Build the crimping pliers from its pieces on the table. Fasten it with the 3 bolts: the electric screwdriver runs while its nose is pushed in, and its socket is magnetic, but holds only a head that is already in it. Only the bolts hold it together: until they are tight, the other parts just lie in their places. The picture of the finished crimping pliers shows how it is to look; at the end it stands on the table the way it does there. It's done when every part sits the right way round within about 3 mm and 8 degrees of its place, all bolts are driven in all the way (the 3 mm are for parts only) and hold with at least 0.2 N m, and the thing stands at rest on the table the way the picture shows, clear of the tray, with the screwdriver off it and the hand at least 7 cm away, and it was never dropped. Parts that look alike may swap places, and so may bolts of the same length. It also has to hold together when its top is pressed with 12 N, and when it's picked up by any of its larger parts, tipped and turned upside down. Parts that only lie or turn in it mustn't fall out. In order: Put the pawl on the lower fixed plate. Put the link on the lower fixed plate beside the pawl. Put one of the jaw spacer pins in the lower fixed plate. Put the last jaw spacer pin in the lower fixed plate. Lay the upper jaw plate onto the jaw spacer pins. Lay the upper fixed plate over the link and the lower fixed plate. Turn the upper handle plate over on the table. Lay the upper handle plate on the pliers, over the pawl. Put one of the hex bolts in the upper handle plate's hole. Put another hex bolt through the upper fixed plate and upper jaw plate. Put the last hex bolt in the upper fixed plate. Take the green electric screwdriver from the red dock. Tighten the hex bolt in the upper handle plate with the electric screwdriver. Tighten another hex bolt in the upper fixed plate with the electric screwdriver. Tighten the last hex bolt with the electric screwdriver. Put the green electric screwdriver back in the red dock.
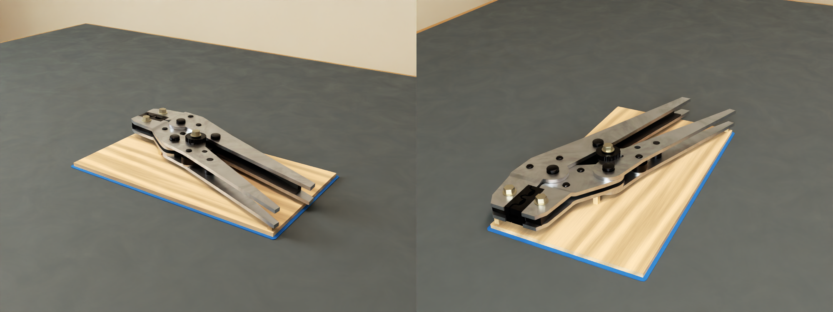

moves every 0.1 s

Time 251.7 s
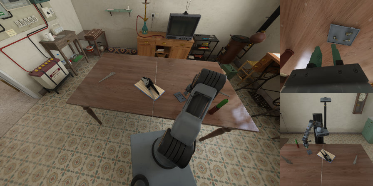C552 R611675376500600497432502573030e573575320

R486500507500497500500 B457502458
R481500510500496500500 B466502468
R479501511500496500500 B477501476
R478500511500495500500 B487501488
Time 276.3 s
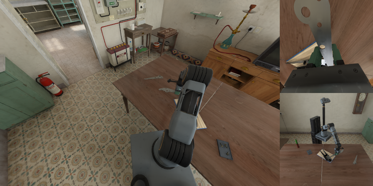C552 R587675385501600499534501594033e561572321

R502498498 B540501500
B530501499
R502498499 B517501499
R502498498500501501500 B507501496
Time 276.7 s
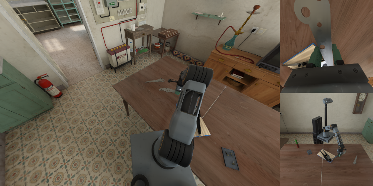C552 R588675385501600498534501594033e561572323

R505498496 B505501488
R512499495501503500500 B510501474
R521500493500504500500 B516500460
R527500490500506501500 B522500447
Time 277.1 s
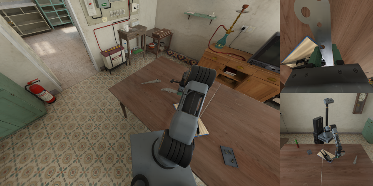C552 R592674383500600499537501593033e564572323

R527499488500506501500 B526499437
R524499489500506500500 B530499429
R521499490500505499500 B533498423
R516499492500503500500 B535498420
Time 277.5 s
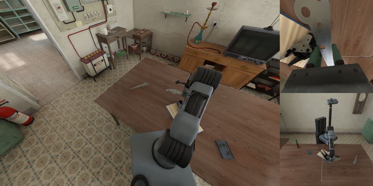C552 R603675378500600499545501589033e567573320

R511499494500502500500 B534498419
B533498422
R500498500 B531498427
R494499504500499500500 B528498435
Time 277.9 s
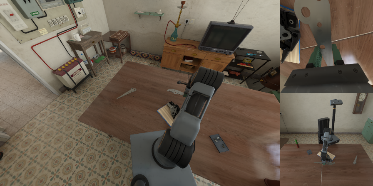C552 R605674377500600499546501589033e568573319

R488499507500497500500 B523499446
R482498508500495500500 B518499460
R476498511501494501500 B512500474
R472499512501494501500 B505500488
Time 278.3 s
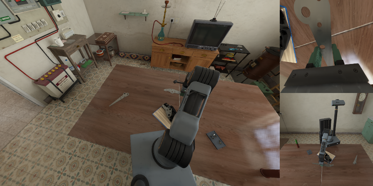C552 R597675381500600499540501592033e566573321

R471499512500494500500
R475498510500495500500
R482499507500496501500
R491499503
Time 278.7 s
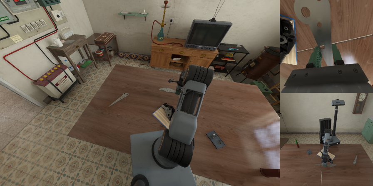C552 R588674385500600499534501594033e562573324

hold
R499499500
R500499500
hold
R501499500
hold
R500499500
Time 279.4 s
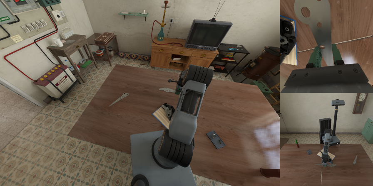C552 R588674385500600499534501594033e561573324

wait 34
R499499499
R499499494500502500500
R498499488500505500500
R497500478500509500500
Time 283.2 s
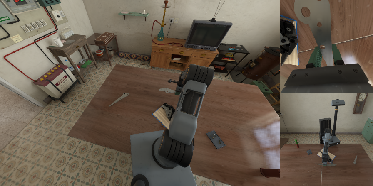C552 R587675383500600499537501593033e561571323

R495501469500513501500
R493503460500517501500
R492504453500520500500
R492503448500522500500
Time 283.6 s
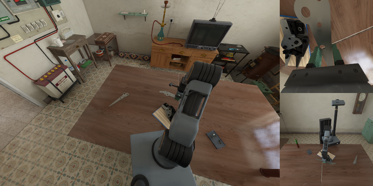C552 R585676370499600499554501584033e560563317

R492500446500523501500
R493500445499523501500
R493501446499523500500
R492504451500521500500
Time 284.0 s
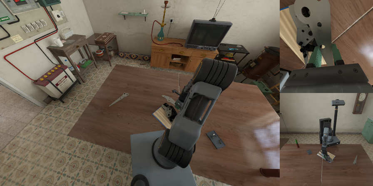C552 R581676347499600500579501562033e560555307

R492507459500518500500
R494511468499514500500
R496513476499510500500
R497513485500506501500
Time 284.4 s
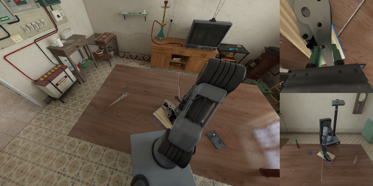C552 R578681330500600499592501540033e561553304

R498512493
R499509498500501500500
R500506500
hold
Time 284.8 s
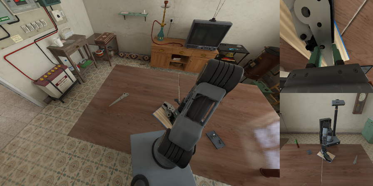C552 R577685328499600499593501537033e563556306

R500500501
hold
hold
R500499500501500500500
hold
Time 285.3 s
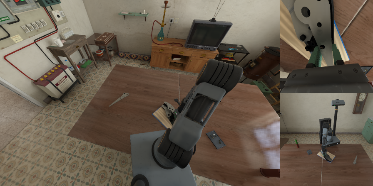C552 R577686329499600500593501537033e563556307

hold
hold
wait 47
R500499499500502500500
R500499498500503500500
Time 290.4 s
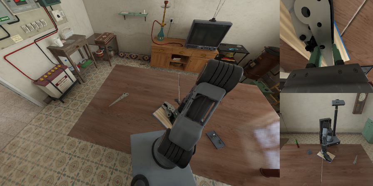C552 R577686328499600500593501536033e563556306

R500500498500503500500
R500500499500503500500
R500500500
hold
hold
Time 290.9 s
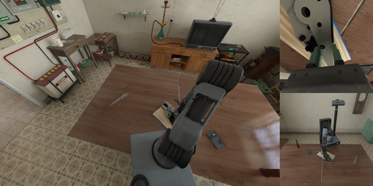C552 R577686328499600500595501532033e564556307

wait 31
R501500500
R501501500
R501502500
R500503500
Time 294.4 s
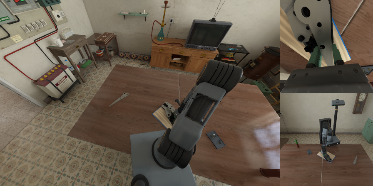C552 R578687328499600500595501532033e564557307

R500504500
R500503500
R500502500
R500502500
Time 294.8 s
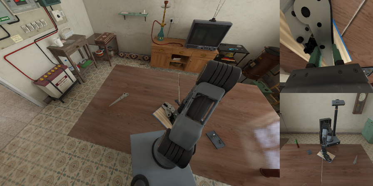C552 R578688328499600500595501533033e565558308

R500503500
hold
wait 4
R500501500500500500514
R500501500500500500505
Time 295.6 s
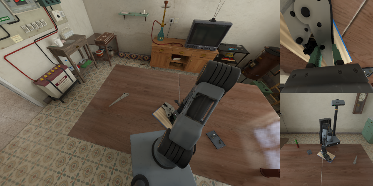C552 R578689328500600500595500533033e565559309

hold
hold
hold
hold
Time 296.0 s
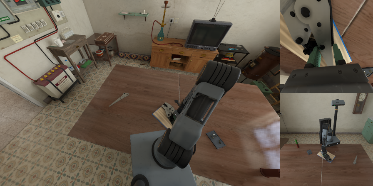C552 R578689328500600500595500533038e565559309

hold
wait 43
R500499499
R500497499
R499493499
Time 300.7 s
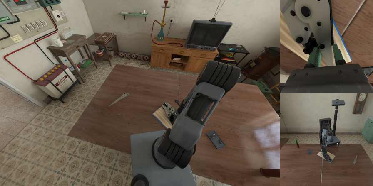C552 R578688328500600500595500532038e565558308

R498488499
R496483501500499500500
R494480503500497500504
R487480506500494500500
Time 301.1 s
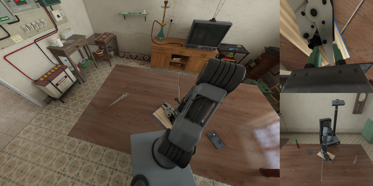C552 R576681328500600500594500535038e561553304

R478481510500491500500
R469486515500487500500
R463491518500483500500
R457496519500480500500
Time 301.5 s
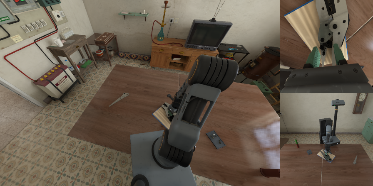C552 R563676335500600500584500554042e552549302

R453498521500479501500
R451499521500478501500
R451500520500478501500
R451500519500478500500
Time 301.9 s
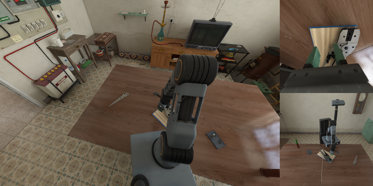C552 R543675343500600500564500577042e541550306

R450501519500478500500
R450501520500478501500
R451502521500478501500
R452503521500478501500
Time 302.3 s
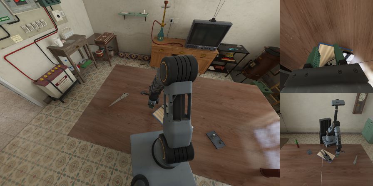C552 R523676352501600499537500593042e530553310

R451502520500478501500
R451501520500478501500
R451501521500478500500
R452501521500479500500
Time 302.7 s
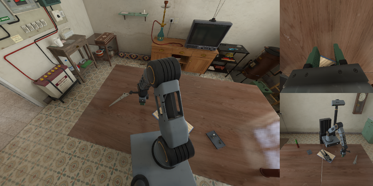C552 R503676361501600499506501600042e520557314

R452500521500479501500
R453499521500478501500
R452500521500478501500
R452501521500478500500
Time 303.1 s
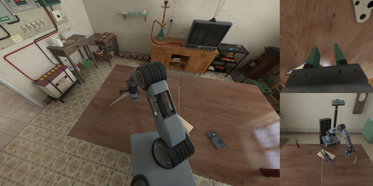C552 R483676370501600499475501597042e510564317

R452501522500478500500
R452502522500478501500
R452503522500479501500
R455505519500480500500
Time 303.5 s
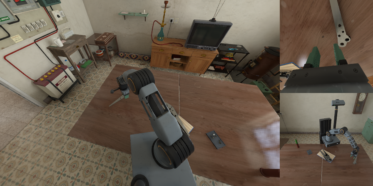C552 R464677379502600499446502584042e500575321

R461508516501483500500
R469512511501487501500
R477515508500490501500
R486517505500494500500
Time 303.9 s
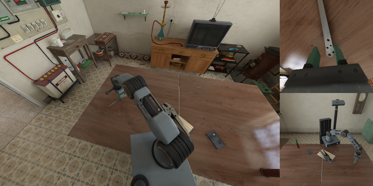C552 R452683384502600499432502573042e493588324

R493517503500497500500
R498514500
R499509500
R500505500
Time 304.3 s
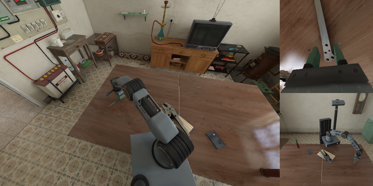C552 R450688384502600499431502572042e492594325

R500502500
hold
hold
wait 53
R500501500
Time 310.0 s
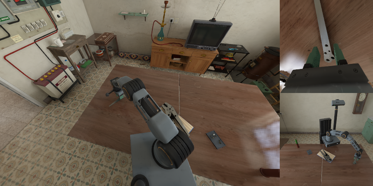C552 R450688384502600499431502572042e492594325

R500503500
R500506499
R499510498500501500500
R499513498
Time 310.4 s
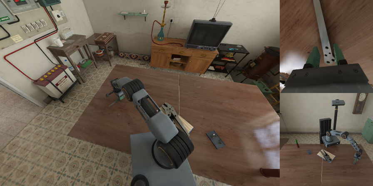C552 R450691383502600499432502573042e491595326

R499514498501501500500
R499512499
R499510499500501500500
R500508500
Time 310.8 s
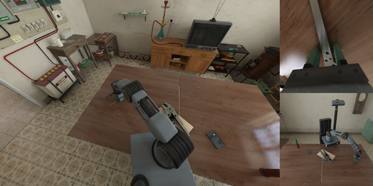C552 R450696383502600499432502574042e490599326

R500505500
R500503500500500500460
R500503500500500500460
R501503500500500500460
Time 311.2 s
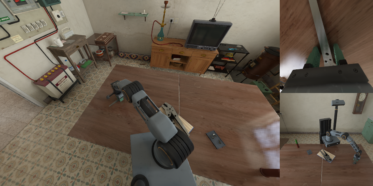C552 R450697383501600500432501574038e490599326

hold
hold
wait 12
R502502498
R502500498
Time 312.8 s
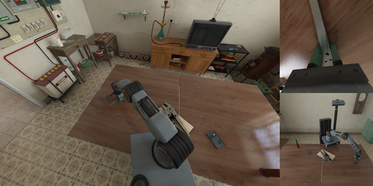C552 R450697383501600500433500574027e491599326

R502497499
R501490499
R500481500
R499473499500498500500
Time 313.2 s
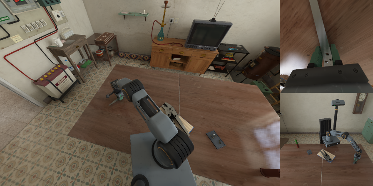C552 R450692383501600500432501574027e491596326

R499471496500496500500
R498472492500491500500
R498476488500486500500
R498483485500481500500
